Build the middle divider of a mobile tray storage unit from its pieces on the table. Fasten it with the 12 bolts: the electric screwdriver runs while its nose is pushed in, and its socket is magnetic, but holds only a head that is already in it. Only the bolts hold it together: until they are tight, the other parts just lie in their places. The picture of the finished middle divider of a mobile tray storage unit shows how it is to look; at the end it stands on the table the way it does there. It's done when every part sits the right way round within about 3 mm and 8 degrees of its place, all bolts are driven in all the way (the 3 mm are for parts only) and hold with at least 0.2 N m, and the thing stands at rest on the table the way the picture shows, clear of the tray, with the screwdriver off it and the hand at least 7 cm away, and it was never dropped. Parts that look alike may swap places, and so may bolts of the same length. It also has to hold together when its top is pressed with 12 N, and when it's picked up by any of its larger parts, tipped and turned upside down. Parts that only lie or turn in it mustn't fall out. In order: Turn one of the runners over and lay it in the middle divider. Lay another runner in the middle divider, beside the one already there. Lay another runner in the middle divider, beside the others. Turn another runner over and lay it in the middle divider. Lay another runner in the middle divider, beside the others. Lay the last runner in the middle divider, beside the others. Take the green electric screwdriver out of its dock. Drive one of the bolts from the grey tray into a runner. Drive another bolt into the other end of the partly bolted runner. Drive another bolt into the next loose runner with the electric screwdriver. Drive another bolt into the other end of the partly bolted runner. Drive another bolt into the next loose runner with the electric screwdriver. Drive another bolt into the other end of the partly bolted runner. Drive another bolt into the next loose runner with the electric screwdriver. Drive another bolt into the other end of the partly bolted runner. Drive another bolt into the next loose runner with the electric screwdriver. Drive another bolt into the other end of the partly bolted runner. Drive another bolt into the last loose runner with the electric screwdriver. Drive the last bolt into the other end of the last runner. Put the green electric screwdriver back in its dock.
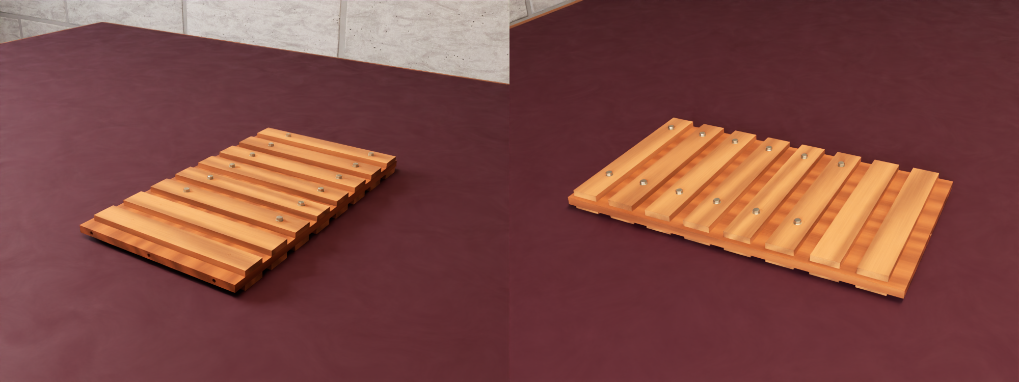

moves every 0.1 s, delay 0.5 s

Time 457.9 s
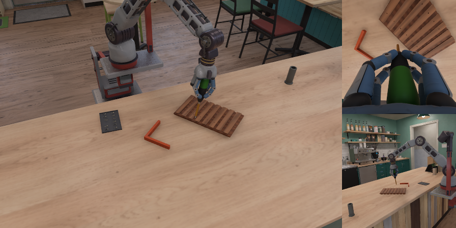C541 R538684492493600493597508521006t520490645i518513646m482512645r482489645e481584558

R507506499500501497500
R504504500
hold
R500499500
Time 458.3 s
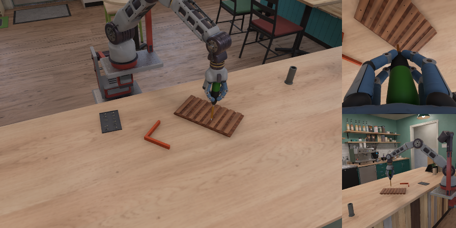C541 R551686490504600496599497513006t520490645i518513646m482512645r482489645e485590554

hold
hold
hold
hold
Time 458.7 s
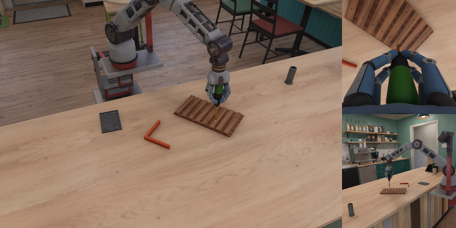C541 R554689490507600496599494512006t520490645i518513646m482512645r482489645e487592553

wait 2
R499499501
R498500503
R498500504
R498501504
hold
R499502501
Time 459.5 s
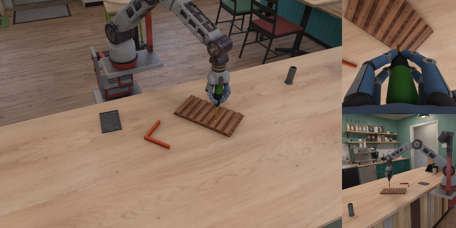C541 R554689490507600496599494512006t520490645i518513646m482512645r482489645e487592553

R500502500
R500502500
R500501500
R500501500
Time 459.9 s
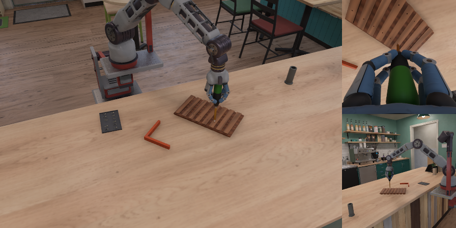C541 R553690491507600496599494512006t520490645i518513646m482512645r482489645e486591554

R500501500m500481491
R500502500
R500502500
R500501500
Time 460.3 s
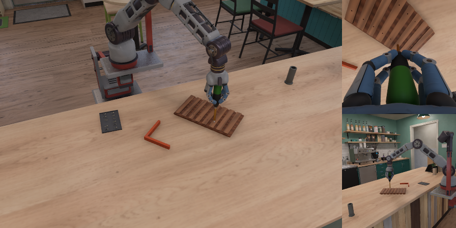C541 R553691491507600496599494512006t520490645i518513646m482512645r482489645e486591554

R500501500
R500502500
R500502500
R500499500
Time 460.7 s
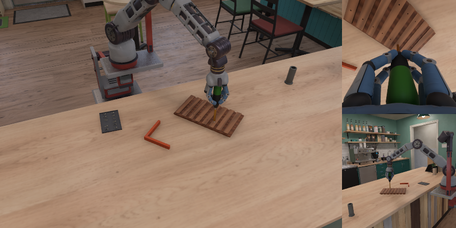C541 R553692491507600496599494512006t520490645i518513646m482512645r482489645e487592554

hold
hold
hold
hold
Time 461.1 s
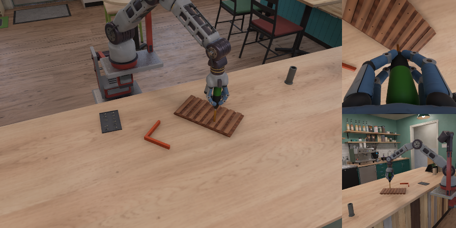C541 R553693491507600496599494512006t520490645i518513646m482512645r482489645e487592553

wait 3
R500501501
R500503500
R500504500
R500504500
hold
R500504500
hold
R500504500
hold
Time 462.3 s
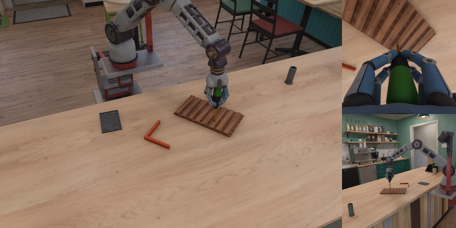C541 R553693491507600496599494512006t520490645i518513646m482512645r482489645e487592553

R499504500
R499504500
R500505500
hold
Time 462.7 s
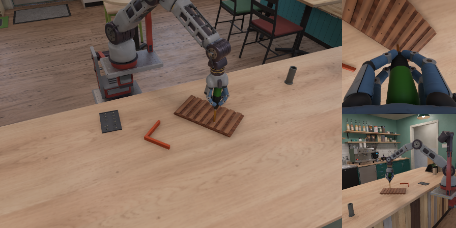C541 R553694491507600496599494512006t520490645i518513646m482512645r482489645e487593553

hold
hold
hold
hold
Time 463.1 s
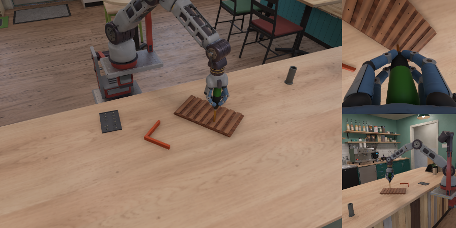C541 R553694491507600496599493512006t520490645i518513646m482512645r482489645e487593553

R500505500
hold
hold
hold
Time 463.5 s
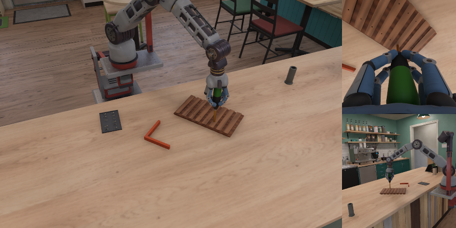C541 R553694491507600496599494512006t520490645i518513646m482512645r482489645e487593553

hold
R499505500
hold
hold
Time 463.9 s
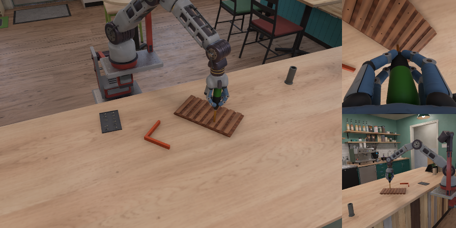C541 R553694491507600496599494512006t520490645i518513646m482512645r482489645e487593553

hold
R500505500
hold
hold
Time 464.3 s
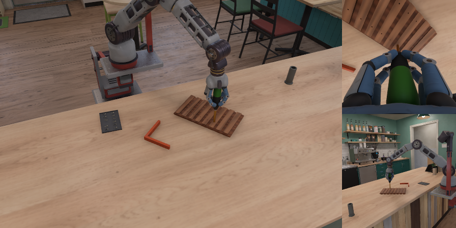C541 R553695491507600496599494512006t520490645i518513646m482512645r482489645e487593553

hold
hold
R500505500500500501500
hold
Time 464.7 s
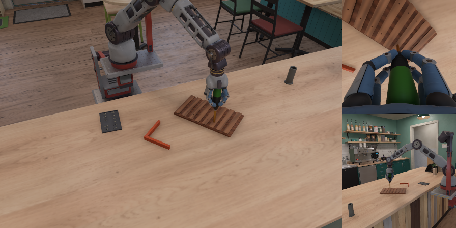C541 R553695491507600496599493512006t520490645i518513646m482512645r482489645e487593553

hold
hold
hold
R499505500
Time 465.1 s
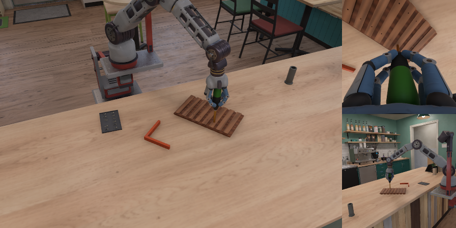C541 R553695491507600496599494512006t520490645i518513646m482512645r482489645e487593553

hold
hold
R500505500
hold
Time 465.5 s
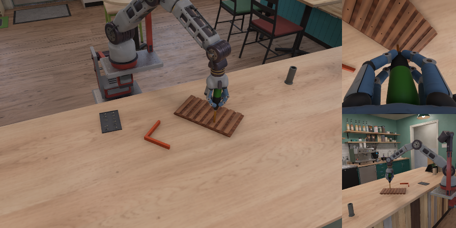C541 R553695491506600496599494512006t520490645i518513646m482512645r482489645e488593553

hold
hold
R499505500
hold
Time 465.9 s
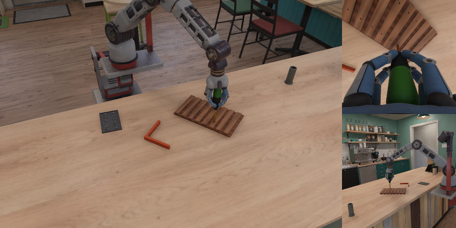C541 R553695491507600496599494512006t520491645i518513646m482512645r482489645e488593553

hold
hold
hold
hold
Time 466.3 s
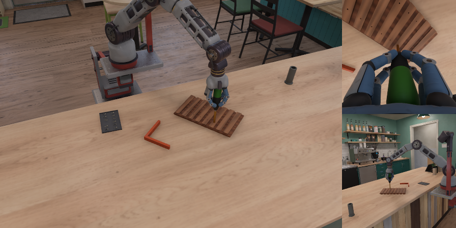C541 R553695491506600496599494512006t520490645i518513646m482513645r482489645e488593553

hold
hold
hold
hold
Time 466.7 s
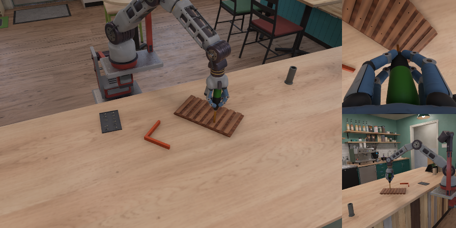C541 R553695491507600496599494512006t520490645i518513646m482512645r482489645e488593553

hold
hold
hold
hold
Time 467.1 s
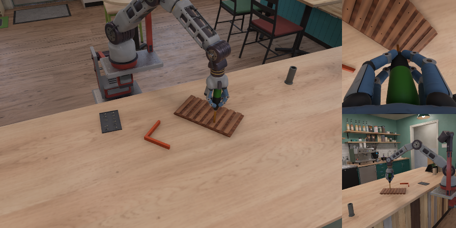C541 R553695491507600496599494512006t520490645i518513646m482512645r482489645e488593553

hold
hold
hold
hold
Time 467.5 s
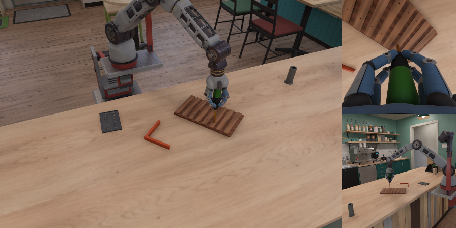C541 R553695491507600496599494512006t520490645i518513646m482512645r482489645e488593553

hold
hold
hold
hold
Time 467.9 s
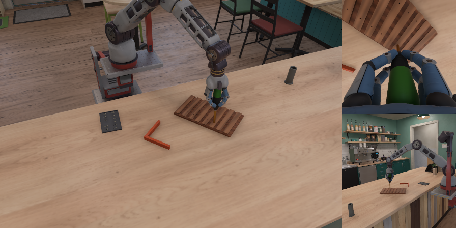C541 R553695491507600496599494512006t520490645i518513646m482512645r482489645e488593553

hold
hold
hold
hold
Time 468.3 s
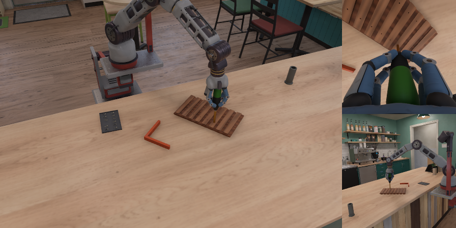C541 R553695491507600496599494512006t520490645i518513646m482512645r482489645e488593553

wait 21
Rr500520490
hold
hold
hold
hold
hold
hold
hold
hold
hold
hold
hold
hold
hold
hold
hold
hold
R500504500
R500501500
R501498501500500502500
R507499503498500507500
R514501506496500513500
R520502508494500516500
R521503508493500517500
R521504508493500517500
R519504507494500516500
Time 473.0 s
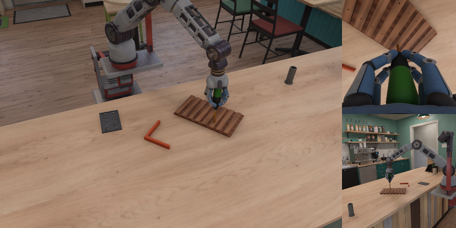C541 R553694491506600496599495512006t520490645i518513646m482512645r482489645e488593553

R516502505495500513500
R511498504496500510500
R503492503498498507500
R494489503500496504500
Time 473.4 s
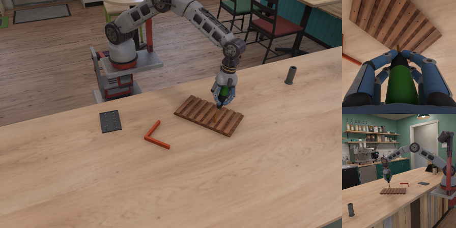C541 R560695494485598489598516512006t520490645i518513646m482512645r482489645e499602555

R482489503502494504500i500477488
R474491504503492506500
R465494505505488508500
R458496507506483511500
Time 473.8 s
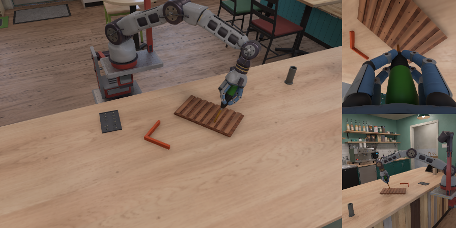C541 R566696496466592482593536510006t520490645i518513646m482512645r482489645e510616557

R453500509508479514500
R452504510510477516500
R452506509512477518500
R453508509513477518500
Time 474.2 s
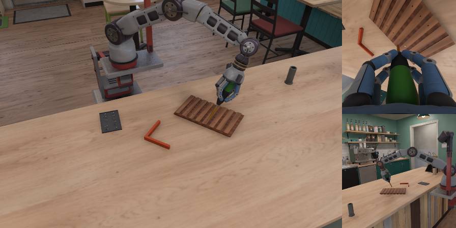C541 R559692497461590480589542518006t521490645i518513646m482512645r482489645e507610559

R454509509514477519500
R455510509515478519500
R455511508516479519500
R454512508517479519500
